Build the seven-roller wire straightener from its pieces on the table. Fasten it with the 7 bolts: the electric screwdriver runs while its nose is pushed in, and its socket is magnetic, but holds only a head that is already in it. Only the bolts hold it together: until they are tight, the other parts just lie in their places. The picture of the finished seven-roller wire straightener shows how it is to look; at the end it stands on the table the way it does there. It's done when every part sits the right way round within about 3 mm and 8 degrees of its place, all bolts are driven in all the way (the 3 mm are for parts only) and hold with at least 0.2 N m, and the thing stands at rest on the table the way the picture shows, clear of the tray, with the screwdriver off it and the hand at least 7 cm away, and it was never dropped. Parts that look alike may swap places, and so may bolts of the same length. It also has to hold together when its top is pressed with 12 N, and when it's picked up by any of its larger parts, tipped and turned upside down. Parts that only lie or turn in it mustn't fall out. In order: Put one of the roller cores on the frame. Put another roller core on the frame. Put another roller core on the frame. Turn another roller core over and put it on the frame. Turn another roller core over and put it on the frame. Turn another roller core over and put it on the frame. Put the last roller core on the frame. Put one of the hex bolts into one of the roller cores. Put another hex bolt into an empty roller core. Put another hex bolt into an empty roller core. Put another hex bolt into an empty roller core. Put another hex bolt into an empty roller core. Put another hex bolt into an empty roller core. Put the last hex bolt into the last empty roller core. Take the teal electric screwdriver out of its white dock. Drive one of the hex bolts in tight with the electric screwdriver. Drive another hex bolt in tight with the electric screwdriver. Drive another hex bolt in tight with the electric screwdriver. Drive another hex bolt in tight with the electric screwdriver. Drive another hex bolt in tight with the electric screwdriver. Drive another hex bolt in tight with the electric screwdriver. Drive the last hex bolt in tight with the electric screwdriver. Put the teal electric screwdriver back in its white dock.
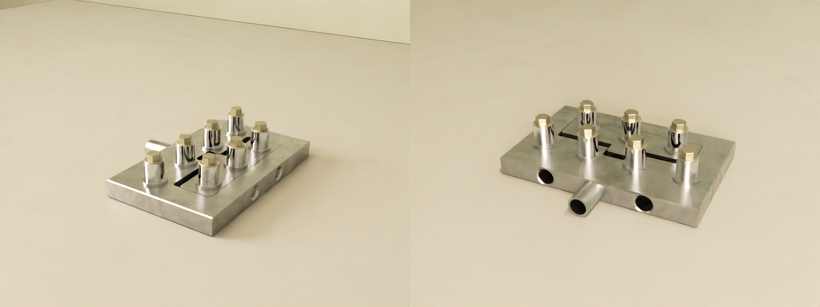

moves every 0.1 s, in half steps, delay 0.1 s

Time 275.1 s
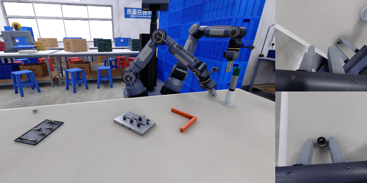C522 R627592468560579513522500402031e535502493 L647555475500600500427499432025e613491545

hold
hold
hold
R498498500500500500493
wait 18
R498490502
R498482500
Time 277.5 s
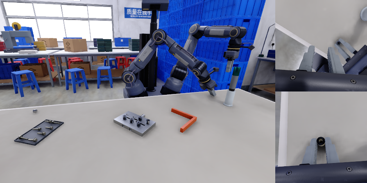C522 R627592468560579513522500402016e535502493 L647555475500600500427499432025e613491545

R496474496498506500500
R493474491498514504500
R486480484497524508500
R479488476497534512500
